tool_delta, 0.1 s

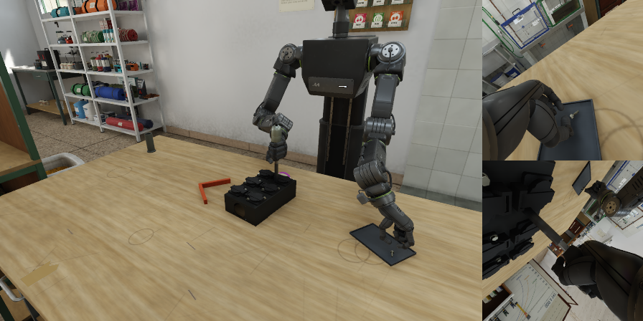R 63 394 867, -77 14 -62, 64 21 -74, 0, tips 30 54 86, 17 31 58, 5 26 62, -7 23 59, -18 23 58. L 388 554 603, -13 98 -16, -79 0 61, 4, tips 15 -28 91, 15 -52 91, 6 -36 63, -9 -34 55, -18 -32 50. Base. Camera 577, -2 42 91, 100 5 0

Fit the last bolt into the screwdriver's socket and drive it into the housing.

R500500500500500500500t499502499i500507488m499513487r498514486l499511478 L503499506500500500501t500500500i499500500m500500500r500501500l500500500 B500500500
